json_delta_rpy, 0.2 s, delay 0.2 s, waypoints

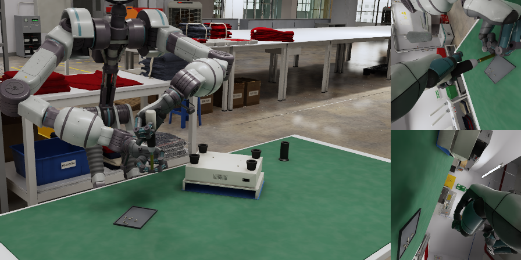R 819 -142 128, 91 -37 -17, 39 91 12, 0, tips 24 50 133, 28 66 135, 9 55 85. L 886 -188 263, 69 -43 -58, 63 76 18, 0, tips 84 -118 98, 31 -52 101, 7 -52 91. Base. Camera 2297 -789 715, -84 47 -26, 48 88 3

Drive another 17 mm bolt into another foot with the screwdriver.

{"right": {"position": {"x": 0.1, "y": 0.0, "z": 1.2}, "rotation": {"roll": 0.0, "pitch": -0.1, "yaw": 0.0}, "grip": 0.01, "thumb": {"thumb_x": -0.3, "thumb_y": 1.2, "thumb_z": -0.6}, "index": {"index_x": -0.1, "index_y": -1.5, "index_z": -0.9}, "middle": {"middle_x": -0.5, "middle_y": -0.4, "middle_z": 1.5}}, "left": {"position": {"x": -9.5, "y": 7.2, "z": 8.3}, "rotation": {"roll": -1.8, "pitch": -4.5, "yaw": 2.6}, "thumb": {"thumb_x": -1.5, "thumb_y": -0.4, "thumb_z": 0.6}, "index": {"index_x": 0.1, "index_y": 0.2, "index_z": -6.5}, "middle": {"middle_x": 0.6, "middle_y": -2.0, "middle_z": -5.8}}, "base": {"forward": -0.1, "left": 0.2, "turn_left": 0.0}}
